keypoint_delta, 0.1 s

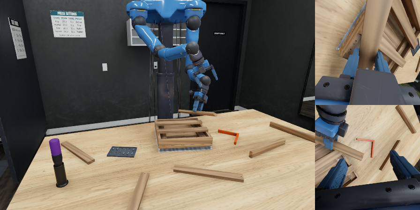R 306 201 1125, 49 87 11, 86 -46 -21, 94. L 265 416 1195, -30 84 -46, -73 -51 -45, 37. Base. Camera 1317, 0 30 95, 100 1 0

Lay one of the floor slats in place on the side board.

R500500500500501500500501500 L467497489531518507508503515 B500500500
